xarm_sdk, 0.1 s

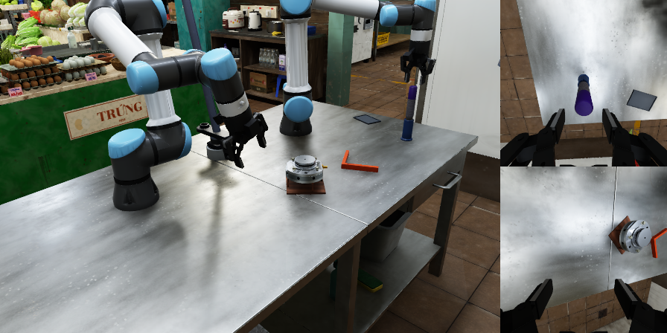R 463 -264 231, -1 34 -94, 1 94 34, 85. L 495 639 263, 0 -1 -100, -100 6 0, 55. Camera 1184 -959 673, -65 62 -43, 70 71 -4
right.set_servo_cartesian([463.1, -263.9, 231.1, 160.0, -0.7, 179.7])
right.set_gripper_position(846)
left.set_servo_cartesian([495.3, 638.5, 263.2, 179.8, -0.3, -93.6])
left.set_gripper_position(547)

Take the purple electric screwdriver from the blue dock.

right.set_servo_cartesian([463.2, -263.8, 231.1, 160.0, -0.7, 179.7])
left.set_servo_cartesian([495.2, 638.4, 238.6, 179.8, -0.2, -93.6])
